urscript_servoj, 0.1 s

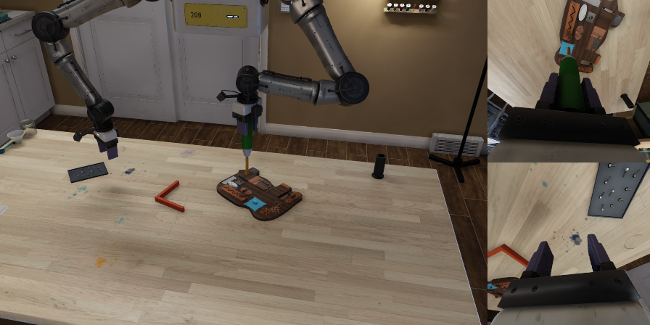R joints 44 66 -124 102 24 -32 -60, 176 -424 891, -1 -1 -100, -60 -80 1, 60. L joints 21 40 -74 136 31 -100 -36, 216 132 1072, 0 -1 -100, -88 47 0, 37. Torso joints 717. Base. Camera 1524 393 1780, -83 -17 -53, -20 98 0
servoj([0.7622, 1.1575, -2.1594, 1.7843, 0.4144, -0.5540, -1.0528]) # right
rq_move(93) # right
servoj([0.3583, 0.6978, -1.2881, 2.3767, 0.5420, -1.7524, -0.6295]) # left
rq_move(155) # left
set_torso([0.717])
set_base([0.000, 0.000, 0.0000])

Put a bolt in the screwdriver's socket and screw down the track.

servoj([0.7623, 1.1573, -2.1594, 1.7839, 0.4150, -0.5527, -1.0530]) # right
servoj([0.3595, 0.6980, -1.2870, 2.3795, 0.5439, -1.7555, -0.6286]) # left
rq_move(255) # left
set_base([0.000, -0.056, -0.0001])
